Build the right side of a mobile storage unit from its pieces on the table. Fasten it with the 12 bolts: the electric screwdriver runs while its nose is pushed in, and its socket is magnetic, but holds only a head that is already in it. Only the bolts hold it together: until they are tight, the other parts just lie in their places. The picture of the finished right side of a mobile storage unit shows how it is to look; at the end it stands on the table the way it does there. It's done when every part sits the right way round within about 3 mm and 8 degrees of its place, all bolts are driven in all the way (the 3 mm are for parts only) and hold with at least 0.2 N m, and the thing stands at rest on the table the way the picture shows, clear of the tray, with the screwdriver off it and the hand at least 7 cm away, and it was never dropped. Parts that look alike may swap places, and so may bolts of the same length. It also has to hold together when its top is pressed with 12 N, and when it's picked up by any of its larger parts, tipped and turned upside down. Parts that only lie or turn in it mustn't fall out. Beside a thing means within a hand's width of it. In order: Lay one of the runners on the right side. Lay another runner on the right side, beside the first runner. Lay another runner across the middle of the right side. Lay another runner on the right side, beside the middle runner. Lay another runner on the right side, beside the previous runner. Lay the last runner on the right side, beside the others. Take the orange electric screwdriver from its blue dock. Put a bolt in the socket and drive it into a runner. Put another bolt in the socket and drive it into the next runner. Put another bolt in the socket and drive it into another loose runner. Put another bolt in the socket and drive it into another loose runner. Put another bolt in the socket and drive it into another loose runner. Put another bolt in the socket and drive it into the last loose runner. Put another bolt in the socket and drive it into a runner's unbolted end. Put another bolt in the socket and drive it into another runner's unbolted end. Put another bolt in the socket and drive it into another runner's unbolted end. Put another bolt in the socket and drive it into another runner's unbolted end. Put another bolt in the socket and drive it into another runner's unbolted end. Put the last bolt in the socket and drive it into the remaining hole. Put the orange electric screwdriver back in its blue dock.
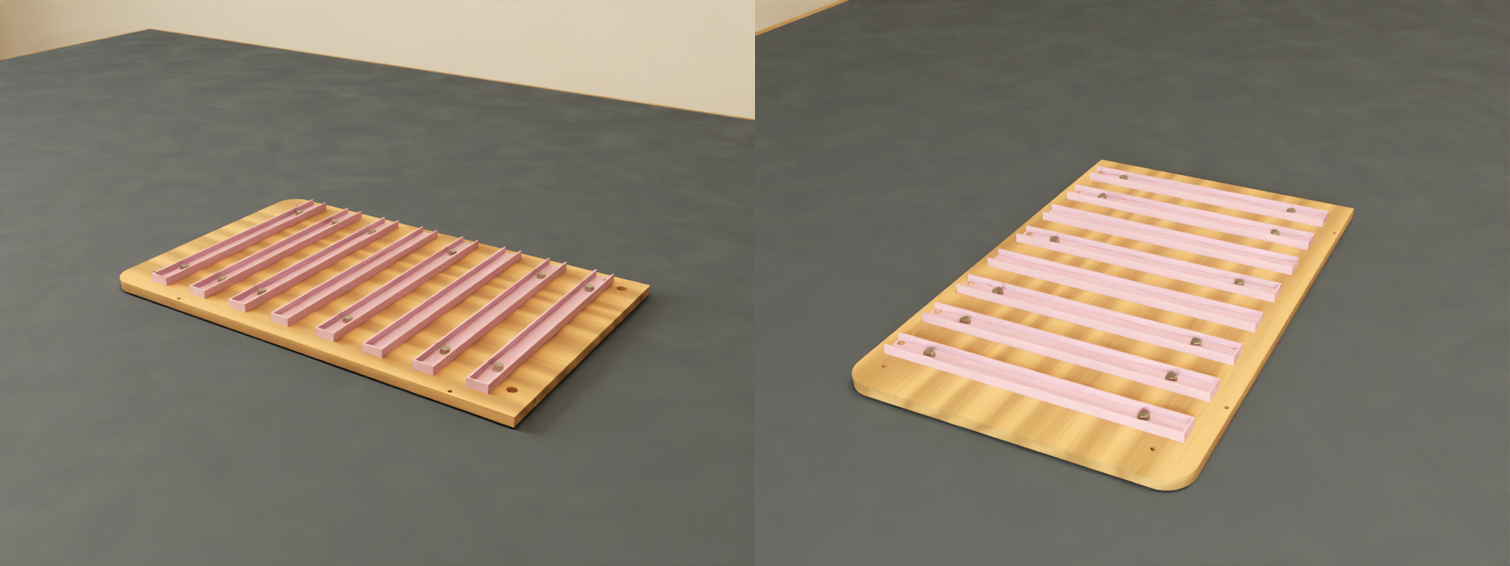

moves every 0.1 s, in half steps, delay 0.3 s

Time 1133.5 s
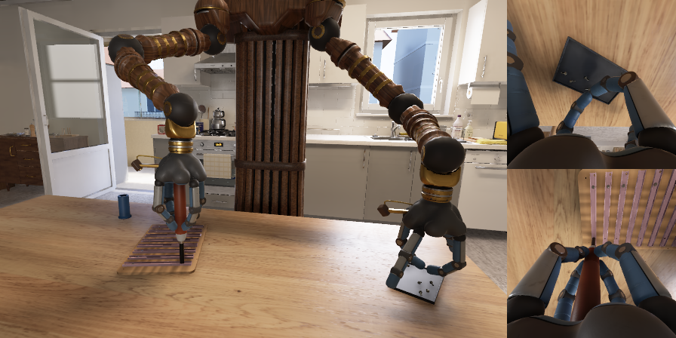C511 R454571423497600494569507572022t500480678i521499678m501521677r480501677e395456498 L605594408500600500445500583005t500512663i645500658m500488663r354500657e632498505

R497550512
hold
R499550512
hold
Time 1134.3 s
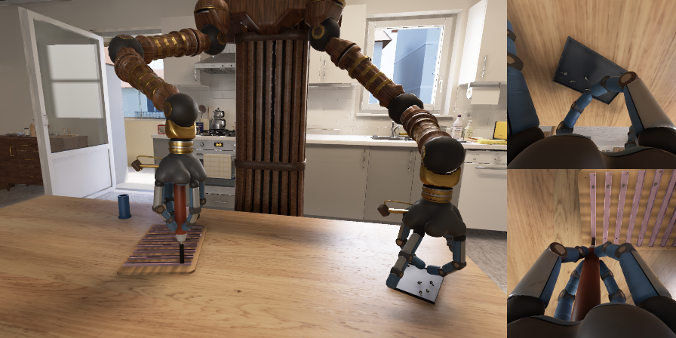C511 R454571423497600494569507572022t500480678i521499678m501521677r479501677e395456498 L605594408500600500445500584005t500512663i645500658m500488663r354500657e632498505

hold
R497550512
hold
hold
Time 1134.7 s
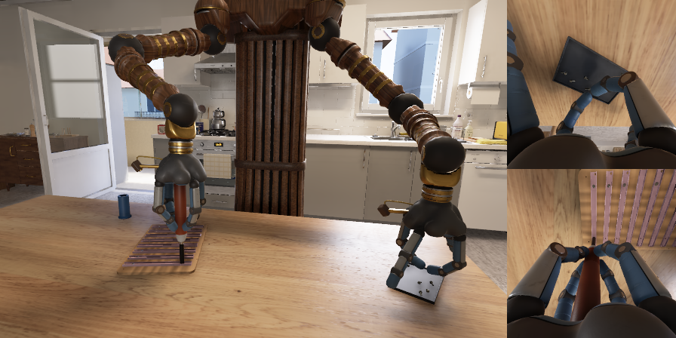C511 R454571423497600494569506572022t500480678i521499678m502521677r480502677e395455498 L605594408500600500445500583005t500512663i645500658m500488663r354500657e632498505

hold
L498500500
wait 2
R497550512500496500500
R497550512502492500500
R497506510502492500500
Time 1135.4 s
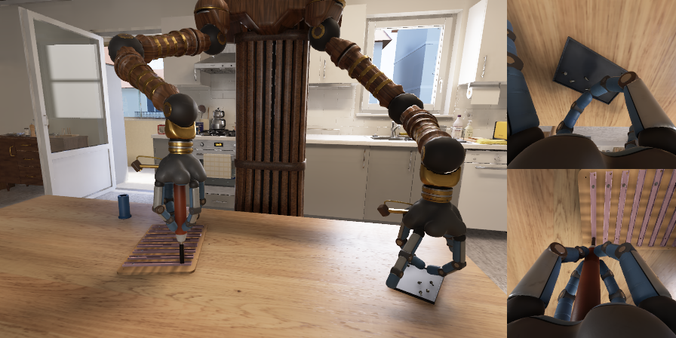C511 R454571423497600494569506572022t500480678i521499678m502521677r480502677e395455498 L605594408500600500445500583005t500512663i645500658m500488663r354500657e632498505

R497426506e478454500
R498390502500498498500
R500424504i458500469m500461471
R501476510
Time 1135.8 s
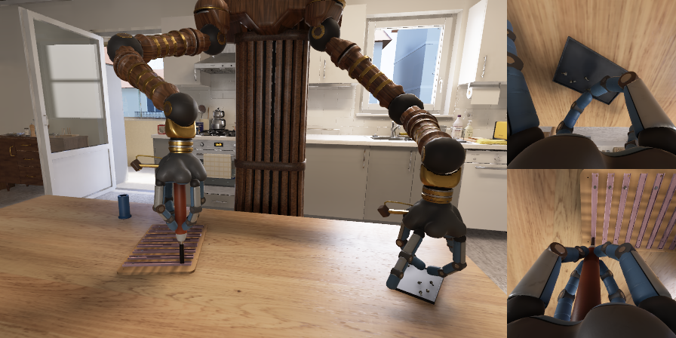C511 R454566423497600494566506575022t500480679i521500678m500521677r479501677e393451498 L605595407500600500445500583005t500512663i645500658m500488663r354500657e632499506

hold
R500500500502500500500
hold
hold
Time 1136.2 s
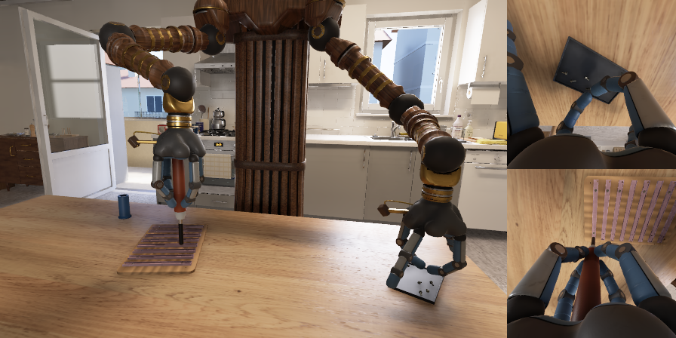C511 R454556424498600494565506575022t500480679i521499678m501521677r479501677e390446499 L605594408500600500445500583005t500512663i645500658m500488663r354500657e632499507

hold
R497496506
hold
hold
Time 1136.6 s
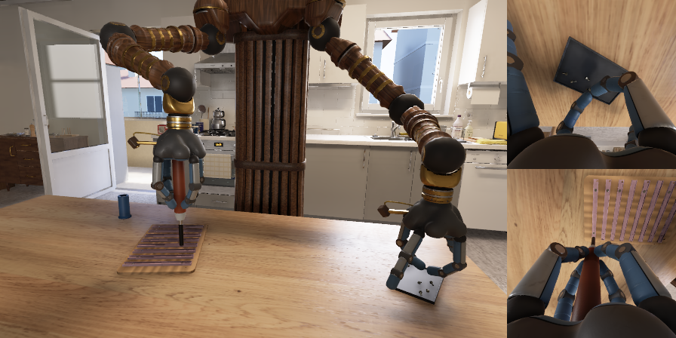C511 R454557423498600495565505575022t500480679i521499678m501521677r479501677e390446498 L605594408500600500445500584005t500512663i645500658m500488663r354500657e632498506

hold
hold
hold
hold
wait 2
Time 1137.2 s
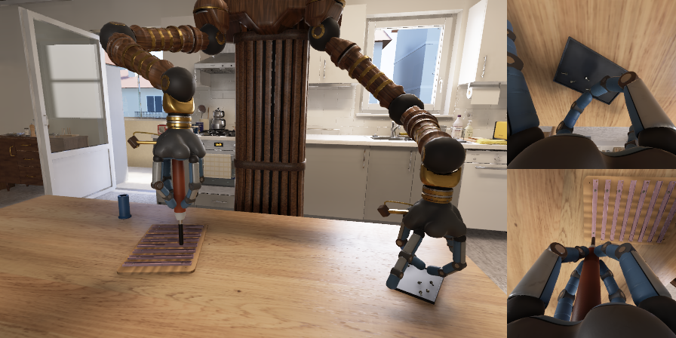C511 R454557423498600495565506575022t500480679i521499678m501521677r479501677e390446499 L605594408500600500445500583005t500512663i645500658m500488663r354500657e632499506

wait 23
L494504501498502502500
L490514499495504506500
Ri458500468 L488524499495504508500
L486530499495504510500
L488528499495502508500
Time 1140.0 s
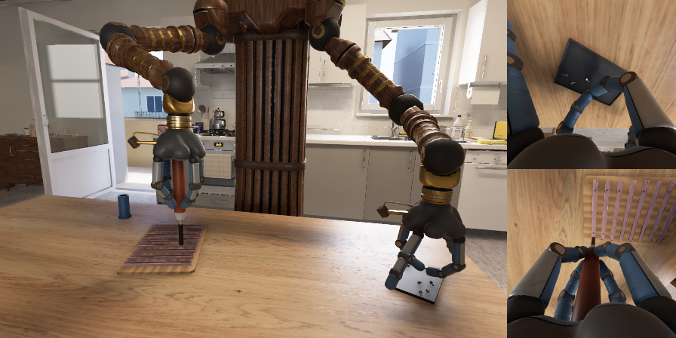C511 R454557423498600495565506575022t500480679i521499678m501521677r479501677e390446499 L604596407498600499446500584005t500512663i645500658m500488663r354500657e632499507

L494518501
L498506502498500500500
L500504504
L500504504r502500502
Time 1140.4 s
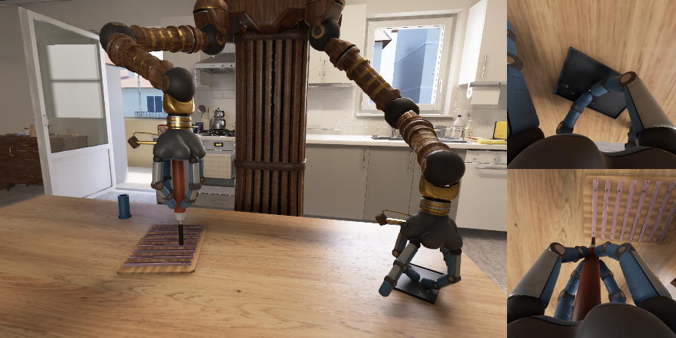C511 R454557423498600495565506575022t500480679i521499678m501521677r479501677e390446499 L602602406493600497448499585004t500512662i645500658m500488662r353500656e629502507

Lt500500501m500500501
Lt500496501m500504501
hold
Lt500496501m500504501
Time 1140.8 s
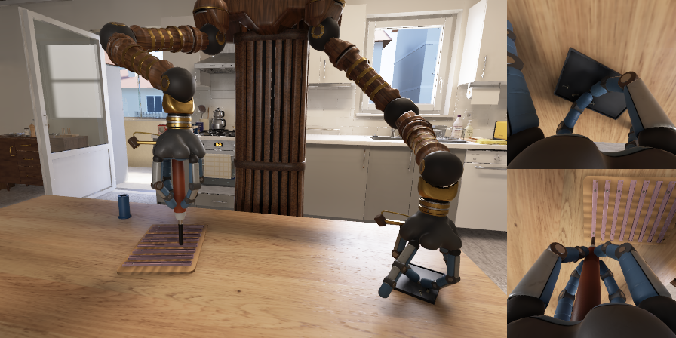C511 R454557423498600495565506575022t500480679i521499678m501521677r479501677e390446498 L602602406494600496448500585003t500511662i645500658m500489662r353500656e629502507

Lt500499500m500501499
Lt500499499i494500505m500503498r507500506
L500504504i492500506
L500502502t500498499i492500506m500504498
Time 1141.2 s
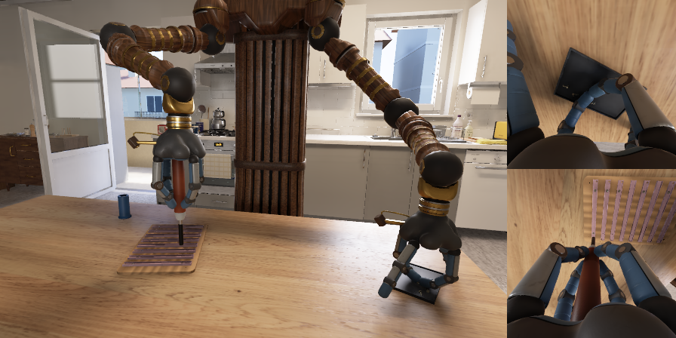C511 R454557423498600495565506575022t500480679i521499678m501521677r479501677e390446498 L602602406494600496448500585000t500507662i645500658m500492663r353500656e629502507

Li492500506r507500506
Li494500505r507500506
L498500502i494500504
Li493500505
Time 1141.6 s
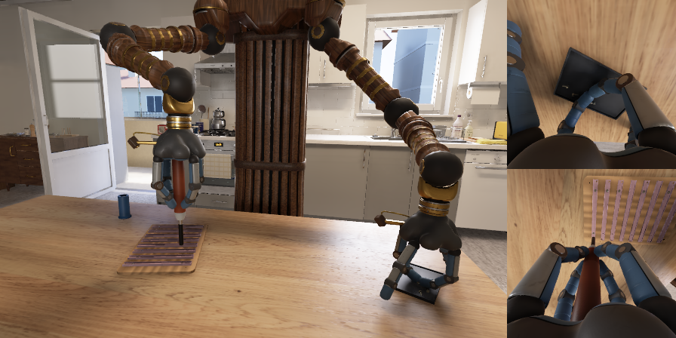C511 R454557423498600495565506575022t500480679i521499678m501521677r479501677e390446498 L602602406494600497448500585000t500508662i636500665m500493662r354500657e629502507

Li493500504r507500506
hold
L498498504
hold
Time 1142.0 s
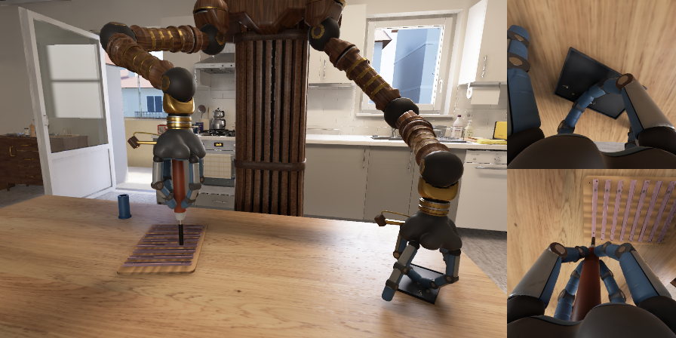C511 R454557423498600495565506575022t500480679i521499678m501521677r479501677e391446498 L602602406494600497448500585000t500508662i629500670m500493662r354500657e629502507

Lr507500506
hold
hold
L498500502
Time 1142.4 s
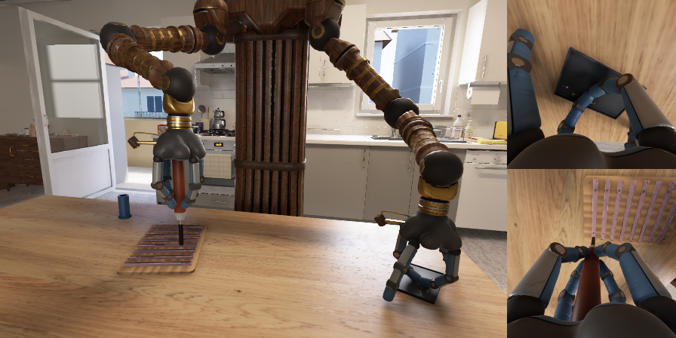C511 R454557423498600495565506575022t500480679i521499678m501521677r479501677e390446498 L602602407494600497448500585000t500507662i626500671m500493662r354500658e629502507

Lr507500506
hold
hold
hold
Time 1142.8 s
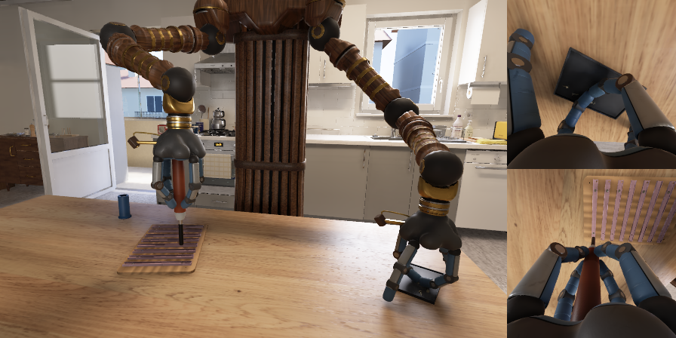C511 R454557423498600495565506575022t500480679i521499678m501521677r479501677e390446499 L602602406494600497448500585000t500507662i626500671m500493662r354500658e629502507

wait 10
Rt500529481m499460470
hold
hold
hold
hold
hold
hold
hold
R500496504500500498500
R499494506499502494500e496500504 L498496502
R501490510497504488500 L498492502
R500486518496508480500 L498484502r508500506
R500484526496510472500 L496472504r508500506e512496497
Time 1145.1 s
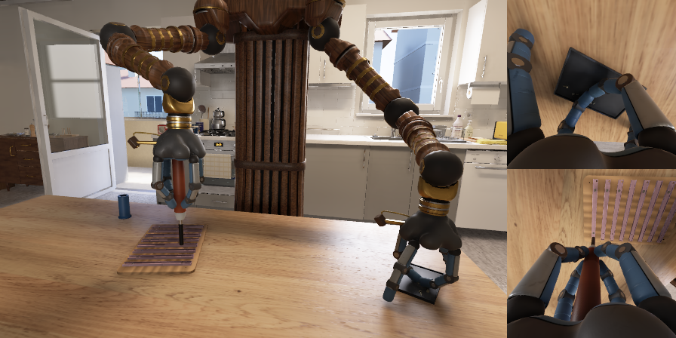C511 R454556424500600494566504575022t500480679i521499678m501521677r479501677e389446499 L602602406494600497448500585000t500507662i626500671m500493662r355500658e629501507

R501480530497510468500 L488456505498502504500r508500506
R503480532495512467500e447532560 L473448512499506508500r508500506
R505480533495512465500r539500471 L448450520501512514500r508500505
R503480530497512466500 L427454526500518518500r507500505e499502506
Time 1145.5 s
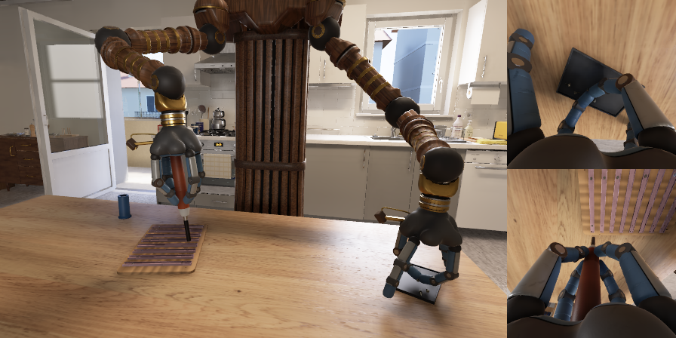C511 R455554427515598492570495571022t500480679i521499678m501521677r479501677e378450509 L601598406493600496448500585000t500507662i626500671m500493662r363500664e632501508

R503482530499512464500 L415458529500520522500r505500503
R506484529499510464500 L413460529500520522500
R506484529499510466500 L411462530500520522500e490508501
R506482529499510466500 L411464530500520522500
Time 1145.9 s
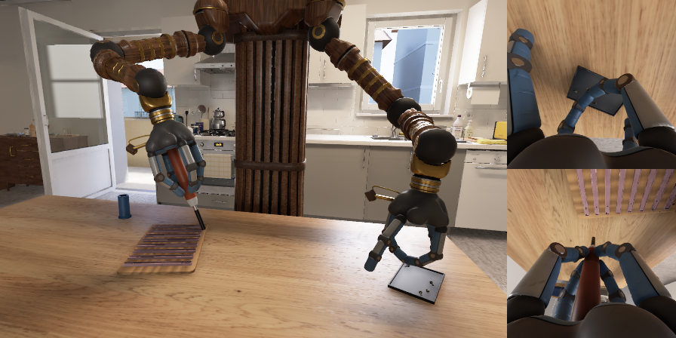C511 R457550433539591486573479565022t500480679i521499678m501521677r479501677e367459525 L588587411482598496457495590000t500507662i626500671m500493662r371500670e633502512

R505484531501510464500e490558565 L411468528500520522500
R506484529501508466500 L409474528498518524500
R506484527501508468500 L409480528496518524500e478520504
R506486523500506472500r538499471 L409484530494518524500
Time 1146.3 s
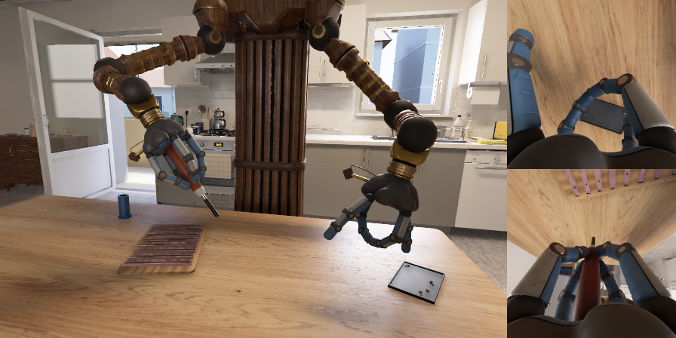C511 R460546440563576482569457558022t500480679i521499678m501521677r479501677e363471541 L565578417464593500475490596000t500507662i626500671m500493662r373500672e631505514

R505488516500504480500 L409484530494516524500e473522508
R503492510501502488500 L409486530492516523500
L409484530492516523500
L409484530492516523500e469522505
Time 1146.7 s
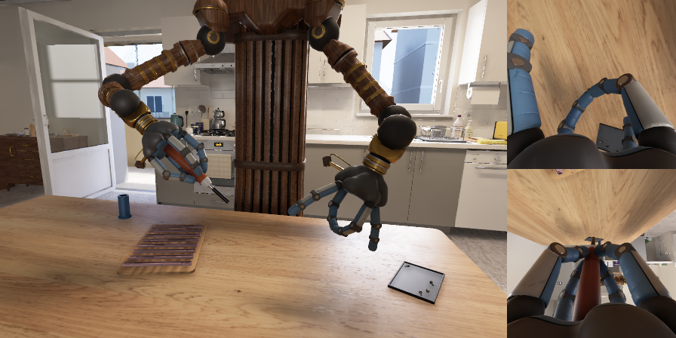C511 R461543445576562479562443555022t500480679i521499678m501521677r479501677e364482553 L544574423449586502490491599000t500507662i626500671m500493662r373500672e626510516

L409484530492516523500
L411484530492516523500
L411484530492516523500e464518503
L415486529492514521500
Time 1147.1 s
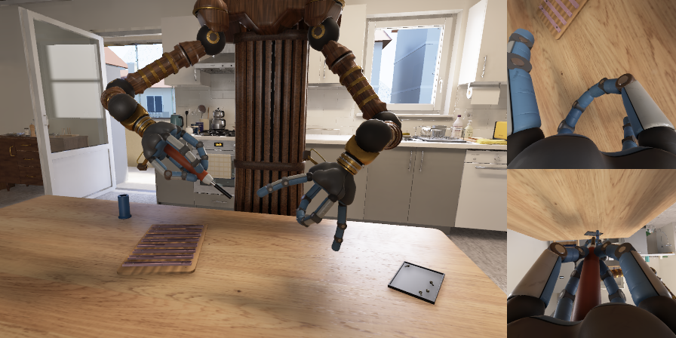C511 R461542445577560479560442554022t500480679i521499678m501521677r479501677e364483553 L526571429437577504502496600000t500507662i626500671m500493662r373500672e619515519

L424490523492510517500
L434492520495506512500e472508494
R502496502 L444494517
L456496516500500502500
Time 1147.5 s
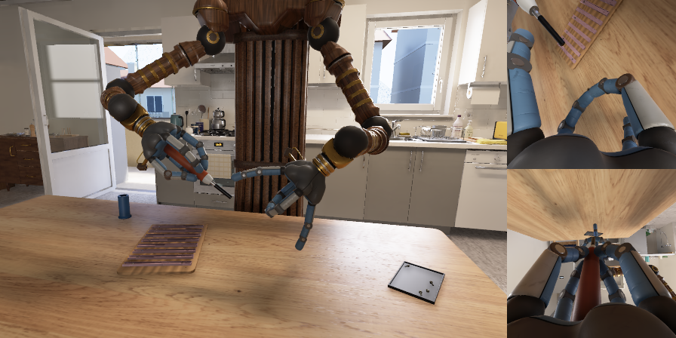C511 R461542445577560479560442554022t500480679i521499678m501521677r479501677e364483553 L503567435425566508514504599000t500507662i626500671m500493662r373500672e611520519

L469496511
L483498507
L493498505
hold
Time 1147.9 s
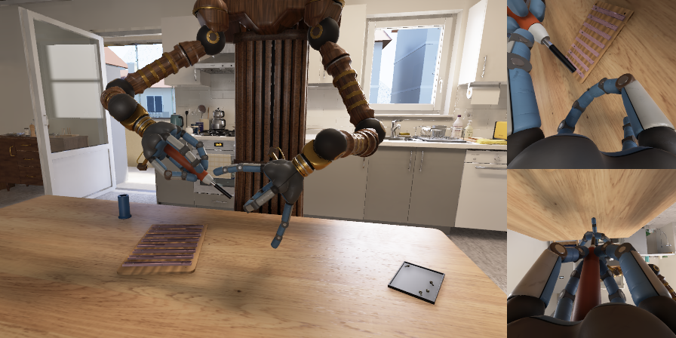C511 R461542445577560479560442554022t500480679i521499678m501521677r479501677e364483553 L493566438424564508515505599000t500507662i626500671m500493662r373500672e607520518

hold
hold
hold
hold
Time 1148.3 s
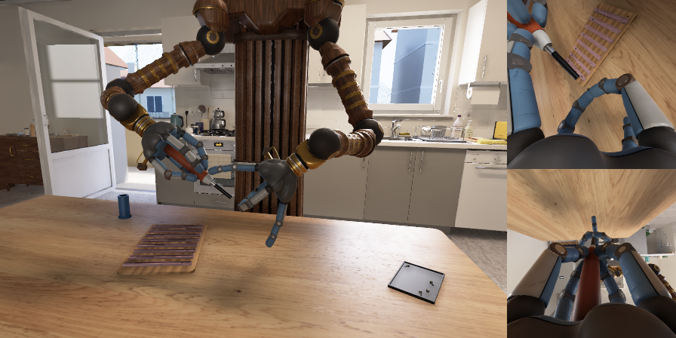C511 R461542445577560479560442554022t500480679i521499678m501521677r479501677e364483553 L492566438424564508515505599000t500507662i626500671m500493662r373500672e606521518

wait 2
Rt501529481
Rt501529481
Rt501529481
Rt501529481
Rt501529481
Rt501529481
Rt501529481
Rt501529481
Rt501529481
Rt501529481
Rt501529481
Rt501529481
Rt501529481
Rt501529481
Rt501529481
Rt501529481
Rt501529481
Rt501529481
Rt501529481
Rt501529481
Rt501529481
Rt501529481
Rt501529481
Rt501529481
Rt501529481
Rt501529481
Rt501529481 Lm499503498
Rt501529481
Rt501529481
Rt501529481
Rt501529481
Rt501529481
Rt501529481
Rt501529481
Rt501529481
Rt501529481
Rt501529481
Rt501529481
Rt501529481 Lm500503498
Rt501529481
Rt501529481
Rt501529481
Rt501529481
Rt501529481
Rt501529481
Rt501529481 L498496504i501500499m500502498r499500499
Rt501529481 L496494504t500499499i504500498m500502499r497500498
Rt501529481 L490488505i506500497m500501499r494500497
Rt501529481 L485482509i507500496r493500496
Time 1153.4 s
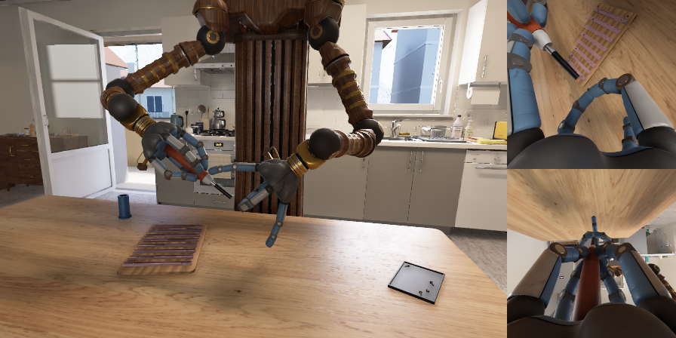C511 R461542445577560479560442554022t500480679i521499678m501521677r479501677e364483553 L492566438424564508515505599000t500507662i626500671m500493662r373500672e606521518

Rt501529481i457501467 L485482509i506500496r494500496
Rt501529481 L489486507i505500496r495500496
Rt501529481 L494490503i505500496r495500496
Rt501529481 L496494504i504500497r496500497
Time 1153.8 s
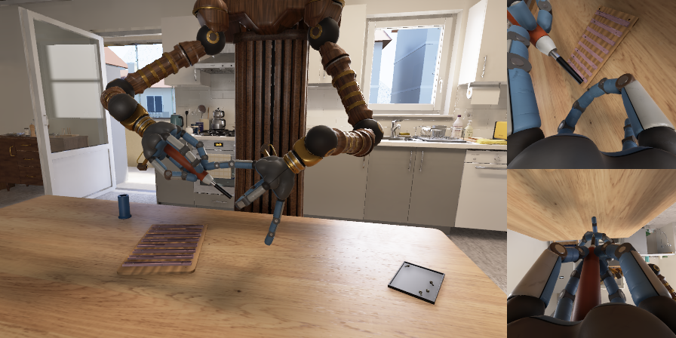C511 R461542445577560479560442554022t500480679i521499678m501521677r479501677e364483553 L489564439424564508515505599000t500507662i633500668m500492662r367500668e605521517

Rt501529481 L498494504i503500498r497500498
Rt501529481 L496496504i503500498r498500498
Rt501529481 L496496502t500500499m501500500r498500499
Rt501529481
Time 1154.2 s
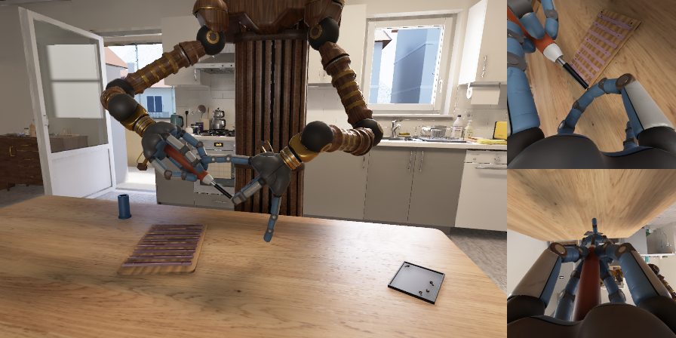C511 R461542445577560479560442554022t500480679i521499678m501521677r479501677e364483553 L487562440424564508515505599000t500507662i639500663m500492662r361500663e605520517

Rt501529481 L500496502r499500499
Rt501529481 Lr499500499
Rt501528481 L502496504t500499500
Rt501528481 Lr499500499
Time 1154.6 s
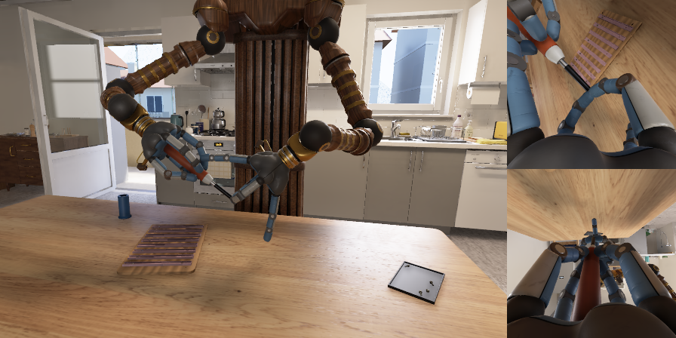C511 R461542445577560479560442554022t500480679i521499678m501521677r479501677e364483553 L486561440424564508515505599000t500508662i641500662m500492662r359500662e605520516

Rt501528481 L500498504
Rt501529481 L498498502i501500499m500501500
Rt501529481
Rt501529481
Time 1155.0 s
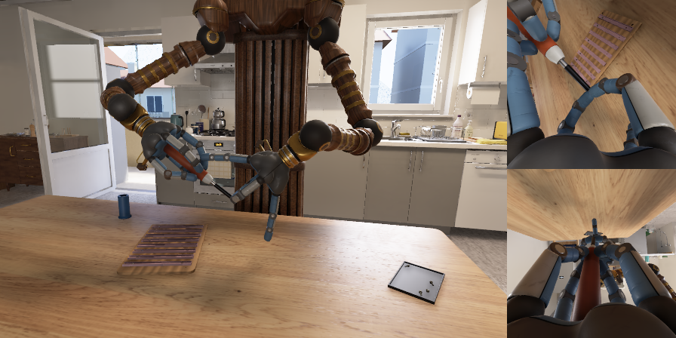C511 R461542445577560479560442554022t500480679i521499678m501521677r479501677e364483553 L486561440424564508515505599000t500508662i641500662m500492663r359500661e605520517

Rt501529481 L502500502
Rt501529481 L506502501
Rt501529481 L510504501
Rt501529481 L514506499e506498497
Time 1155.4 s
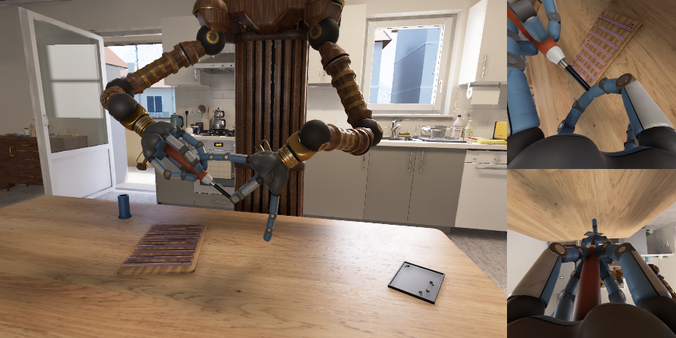C511 R461542445577560479561442554022t500480679i521499678m501521677r479501677e364483553 L486561440424564508515505599000t500508663i641500661m500492663r359500661e605520517

Rt501529481 L514508499m500501499
Rt501528481 L512508499
Rt501528481 L508506501
Rt501528481
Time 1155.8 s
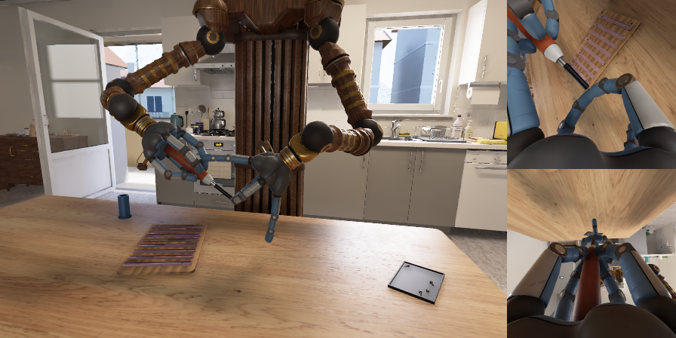C511 R462542445577560479561442554022t500480679i521499678m501521677r479501677e364483553 L488563439424564508515505599000t500508662i641500661m500492663r359500661e606521517

Rt501528481
Rt501528481
Rt501528482r538499472
Rt501528482
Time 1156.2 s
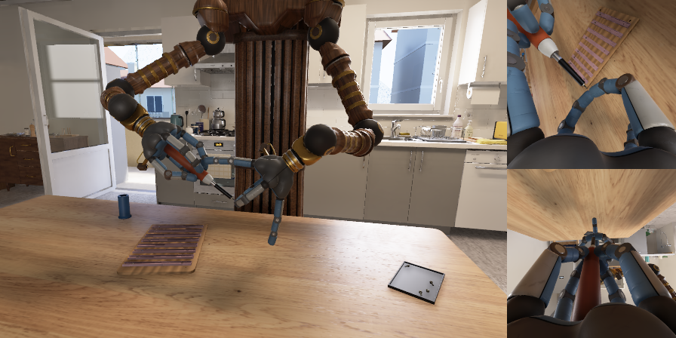C511 R461542445577560479560442554022t500480679i521499678m501521677r479501677e364483553 L489564439423564508515505599000t500507662i641500661m500493662r359500661e606521517

Rt501528481
Rt501528481
Rt501528481
Rt501528482
Rt501528482
Rt501528482
Rt501528481
Rt501528481
Rt501528482m500460470
Rt501528482
Rt501528482
Rt501528482
Rt501528482
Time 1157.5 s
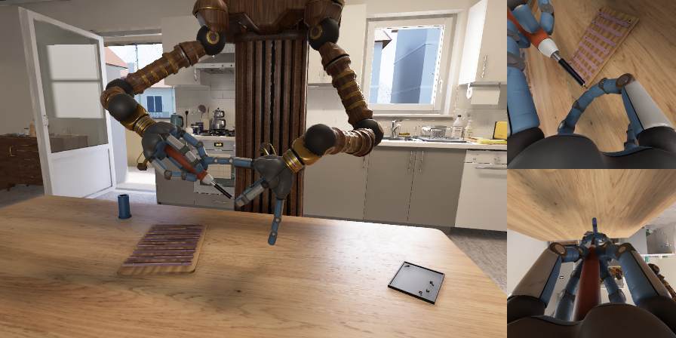C511 R461542445577560479560442554022t500480679i521499678m501521677r479501677e364483553 L489564439424564508515505599000t500507662i641500661m500493662r359500661e606521517

Rt501528482
Rt501528482
Rt501528482
Rt501528482
Rt501528482
Rt501528482
Rt501528482
Rt501528482
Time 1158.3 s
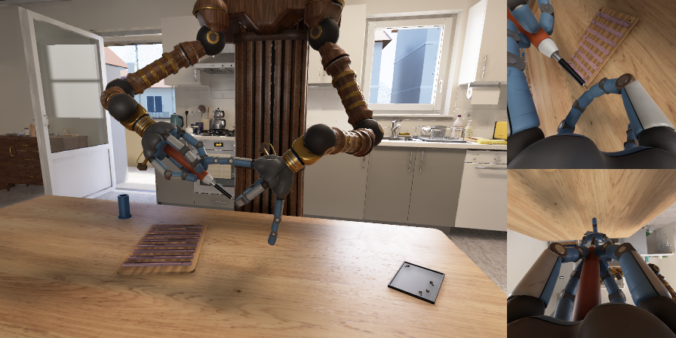C511 R461542445577560479560442554022t500480679i521499678m501521677r479501677e364483553 L489564439424564508515505599000t500507662i641500661m500493662r359500661e606521517

Rt501528482
Rt501528482
Rt501528482
Rt501528482
Rt501528482
Rt501528482
Rt501528482
Rt501528482
Rt501528482
Rt501528482
